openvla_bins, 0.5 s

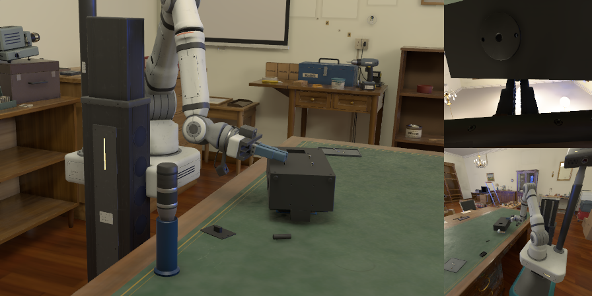R 143 19 1303, 90 29 -33, 39 -21 90, 6. Base. Camera 461, 3 -97 -24

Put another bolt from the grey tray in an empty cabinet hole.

130 128 128 128 128 128 1 128 128 128
